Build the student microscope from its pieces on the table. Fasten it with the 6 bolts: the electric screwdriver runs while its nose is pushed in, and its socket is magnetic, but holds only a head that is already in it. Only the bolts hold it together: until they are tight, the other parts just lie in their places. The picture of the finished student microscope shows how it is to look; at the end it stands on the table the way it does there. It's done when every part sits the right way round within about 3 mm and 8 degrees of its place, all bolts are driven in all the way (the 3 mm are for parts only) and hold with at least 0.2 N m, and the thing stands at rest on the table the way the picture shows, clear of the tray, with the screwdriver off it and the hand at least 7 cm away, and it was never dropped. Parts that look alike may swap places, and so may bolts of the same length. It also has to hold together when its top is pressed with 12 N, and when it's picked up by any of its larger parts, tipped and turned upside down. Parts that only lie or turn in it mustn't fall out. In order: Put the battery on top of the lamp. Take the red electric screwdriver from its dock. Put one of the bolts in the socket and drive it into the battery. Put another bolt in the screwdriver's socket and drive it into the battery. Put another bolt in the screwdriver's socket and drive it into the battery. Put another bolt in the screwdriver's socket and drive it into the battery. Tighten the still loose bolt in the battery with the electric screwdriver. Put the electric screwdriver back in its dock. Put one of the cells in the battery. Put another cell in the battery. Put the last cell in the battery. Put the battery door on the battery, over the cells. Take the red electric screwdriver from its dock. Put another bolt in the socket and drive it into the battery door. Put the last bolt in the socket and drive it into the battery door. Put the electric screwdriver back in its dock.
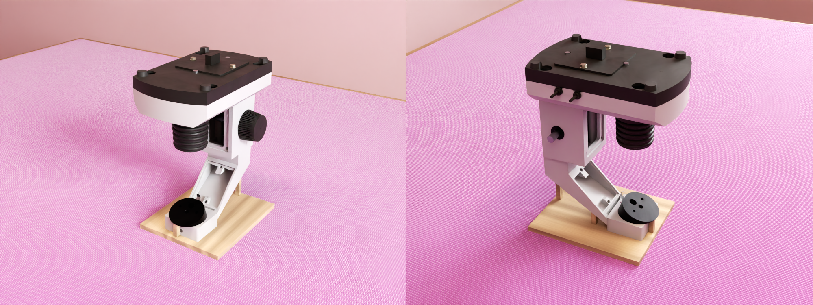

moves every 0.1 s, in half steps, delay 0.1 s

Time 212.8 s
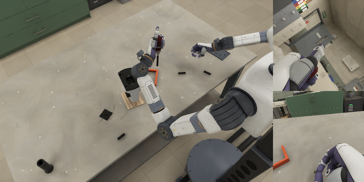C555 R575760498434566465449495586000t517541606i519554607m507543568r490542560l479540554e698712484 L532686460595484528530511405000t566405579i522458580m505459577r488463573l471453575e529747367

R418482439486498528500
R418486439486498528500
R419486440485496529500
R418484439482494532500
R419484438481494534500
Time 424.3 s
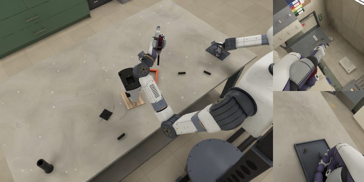C555 R632793534490599500514501599000t518540605i519554606m507544565r491540558l479541553e705711481 L534686461594482527530516406000t568406579i522461577m505464573r489467568l471457573e534749370

Ri500498500m500501498
R500500500l500501499
R500496500r500501499
R500494500
R500492500t500503499i500497499r500502499
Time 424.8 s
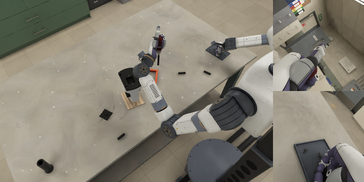C555 R632792534490599500514501599000t518541605i519554607m507545563r490541557l478542551e705710481 L534686461594482527530516406000t568406579i522461577m505464573r489467568l471457573e534749370

hold
Rt500503499
hold
Rt500504498
hold
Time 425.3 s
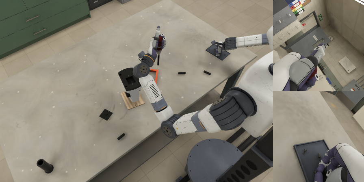C555 R632792534490599500514502599000t518541605i519554607m507545563r490542556l478542551e705710481 L534686461594482527530516406000t568406579i522461577m505464573r489467568l471457573e534749370

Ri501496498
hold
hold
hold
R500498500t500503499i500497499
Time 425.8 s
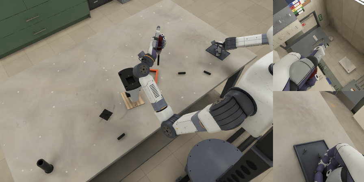C555 R632792534490599500514501599000t518541605i519554607m507545563r490542556l478542551e705710481 L534686461594482527530516406000t568406579i522461577m505464573r489467568l471457573e534749370

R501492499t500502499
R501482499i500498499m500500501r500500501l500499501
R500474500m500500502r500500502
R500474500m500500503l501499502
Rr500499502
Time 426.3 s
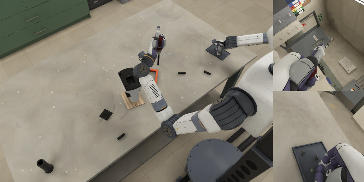C555 R632787534490599500514501599000t518541605i519553607m507544565r490542558l478541552e706708481 L534686461594482527530516406000t568406579i522461577m505464573r489467568l471457573e534749370

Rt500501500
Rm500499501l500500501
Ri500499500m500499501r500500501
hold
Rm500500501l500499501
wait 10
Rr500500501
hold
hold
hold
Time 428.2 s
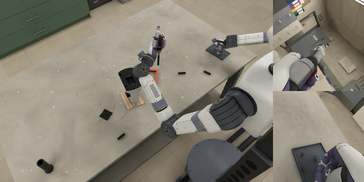C555 R632787534490599500514501599000t517541606i519553607m507544567r490542561l478540555e707708481 L534686461594482527530516406000t568406579i522461577m505464573r489467568l471457573e534749370

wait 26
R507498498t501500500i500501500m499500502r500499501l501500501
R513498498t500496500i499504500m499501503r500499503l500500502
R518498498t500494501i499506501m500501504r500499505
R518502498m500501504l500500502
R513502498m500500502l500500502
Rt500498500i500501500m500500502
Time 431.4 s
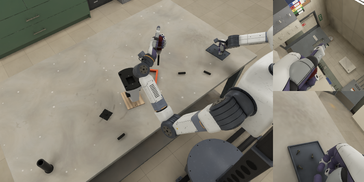C555 R635787533490599500514501599001t518536607i518559608m506545572r490540566l478540557e709707480 L534686461594482527530516406000t568406579i522461577m505464573r489467568l471457573e534749370

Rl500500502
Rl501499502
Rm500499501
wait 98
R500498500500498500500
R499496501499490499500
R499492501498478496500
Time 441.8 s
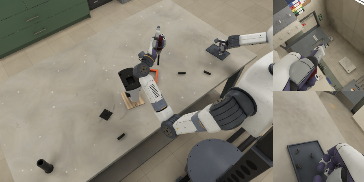C555 R635787533490599499512502599002t517534606i518559608m507543574r490540566l479539560e709706480 L534686461594482527530516406000t568406579i522461577m505464573r489467568l471457573e534749370

R496488502497460492500
R494486500495448490500
R493488499492438490500
R493488499492436490500e509468505
R492488500493434493500
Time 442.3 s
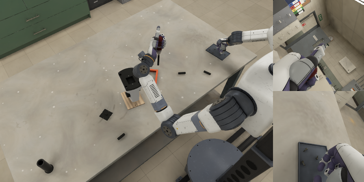C555 R634784533499600492471507595002t517534606i518559608m507543574r490540566l479539560e712701481 L534686461594482527530516406000t568406579i522461577m505464573r489467568l471457573e534749370

R490488499491434495500
R491490498488434495500
R490490499488434495500
R492492500489434498500
R491494498490434499500
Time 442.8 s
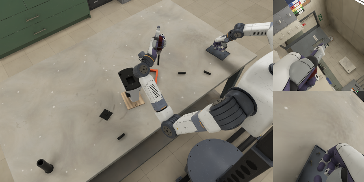C555 R632782533509599486426516566002t517534606i518559608m507543574r490540566l479539560e710697483 L534686461594482527530516406000t568406579i522461577m505464573r489467568l471457573e534748370

R493494496489434501500
R493494496487432502500
R494496497487432502500
R496498496489434503500
R497500497488434505500
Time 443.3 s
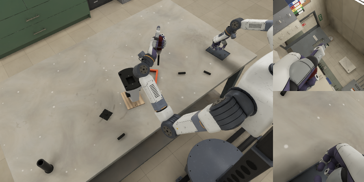C555 R631781532516597484403519516002t517534606i518559608m507543574r490540566l479539560e703701486 L534686461594482527530516406000t568406579i522461577m505464573r489467568l471457573e534748370

R499500499489434506500
R499500499489434506500
R500502497490434508500e437514519
R501502499492434509500
R503506497493434510500
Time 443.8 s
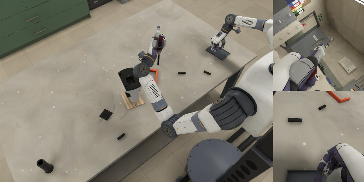C555 R631781532519597485408512462002t517534606i518559608m507543574r490540566l479539560e689705491 L534686461594482527530516406000t568406579i522461577m505464573r489467568l471457573e534748370

R504508498492434512500
R507510498493434510500
R506510500496434513500
R507512498498436514500
R507514498499438516500
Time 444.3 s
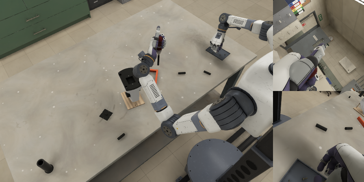C555 R632783531514599491441501419002t517534606i518559608m507543574r490540566l479539560e673709493 L534686461594482527530516406000t568406579i522461577m505464573r489467568l471457573e534748370

R507514498502444513500
R506514500502458510500
R504516498500474506500
R503512500
R500506500500496500500
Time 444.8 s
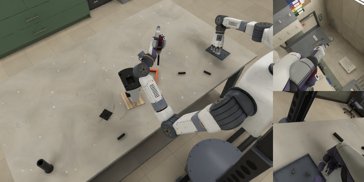C555 R633787531509599495468498405002t517534606i518559608m507543574r490540566l479539560e666710492 L534686461594482527530516406000t568406579i522461577m505464573r489467568l471457573e534748370

hold
hold
hold
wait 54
R504502498500492500500
R506506497500482500500
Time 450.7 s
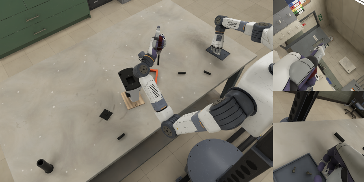C555 R633787531509599495470498405002t517534606i518559608m507543574r490540566l479539560e665710492 L534686461594482527530516406000t568406579i522461577m505464573r489467568l471457573e534748370

R508510494500472500500
R510512492500466500500
R510514492500466500500e487498499
R507516495500472500500
R504516498500484500500
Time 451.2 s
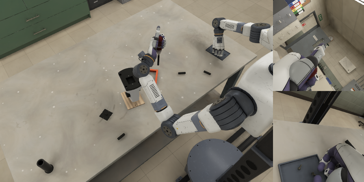C555 R635790530510599498494498400002t517534606i518559608m507543574r490540566l479539560e662710492 L534686461594482527530516406000t568406579i522461577m505464573r489467568l471457573e534748370

R503516500
R500514500500498500500
R500510500
R500506500
hold
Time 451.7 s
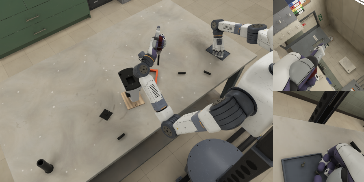C555 R635792530510599498497498400002t518535606i518559608m507543574r490540566l479539560e659712492 L534686461594482527530516406000t568406579i522461577m505464573r489467568l471457573e534748370

hold
Rt500502501i500498501
Rt500502499i500498499l500500499
R501506499t500504498i500496498m500500497r500500497l500500498
Ri501496498l501500497
Rt500503499m500500497r500500497
Rm500500497r500500497l501500497
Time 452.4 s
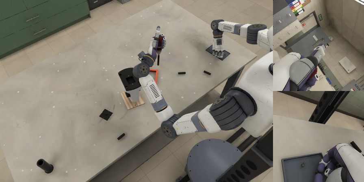C555 R635793530510599498497498400000t518539604i519555606m507543571r490540563l479539557e659712491 L534686461594482527530516406000t568406579i522461577m505464573r489467568l471457573e534748370

Rm500500497r500500497
Rt501501500i500499500m500500497r500500497l500500497
Rt500502500m500500497r500500497
Ri500498500m500500497l500500498
Rm500500497r500501497l500501498
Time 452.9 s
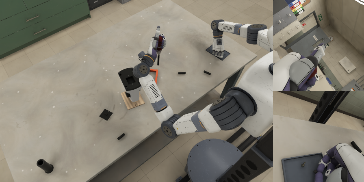C555 R635793530510599498497498400000t518540604i519554606m507544567r490540559l479539554e659712491 L534686461594482527530516406000t568406579i522461577m505464573r489467568l471457573e534748370

Rm500500497
Rm500501498
R501502501t500502500r499501499l500501499
R500498500m500501499
R500494500r499501499
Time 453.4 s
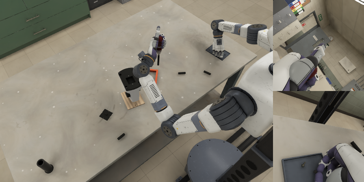C555 R635793530510599498497498400000t518540605i519554606m507545563r490541557l479541551e659712491 L534686461594482527530516406000t568406579i522461577m505464573r489467568l471457573e534748370

R501492499t500503499i500497499r500502499l500501499
hold
hold
R500498500
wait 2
R500500500
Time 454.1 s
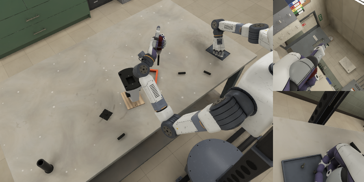C555 R636792530510599498497498400000t517540605i519554607m507545563r490543556l478542551e661711492 L534686461594482527530516406000t568406579i522461577m505464573r489467568l471457573e534748370

Ri501496498
hold
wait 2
R500494500i500497499l500500501
R499486501t500502499i500498499m500500501r500500501
R500478503m500500502r500499502l501500502
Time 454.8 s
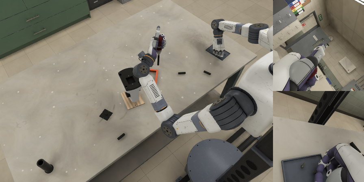C555 R636791530510599498497498400000t517540605i519553607m507545563r490543556l478542551e662711492 L534686461594482527530516406000t568406579i522461577m505464573r489467568l471457573e534748370

R500472500l501499502
R501478499t500501500m500500502r500499502
Rm500499502l500499501
Ri500499499m500499502r500500501l500500501
Ri500498499r500500501
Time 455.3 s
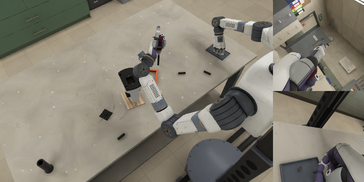C555 R636787530510599498497498400000t517540606i519553607m507544566r490542559l478540553e665709493 L534686461594482527530516406000t568406579i522461577m505464573r489467568l471457573e534748370

R500500500m500500501
Rm500500501l501500501
Rr500500501
hold
hold
Rm500500501
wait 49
R500504500
R500512500
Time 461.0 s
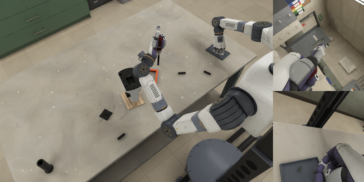C555 R636787530510599498497498400000t517540606i519553607m507543568r490542560l479541555e665709493 L534686461594482527530516406000t568406579i522461577m505464573r489467568l471457573e534748370

R501518499
R501520499
R500520500
R500518500
R500514500
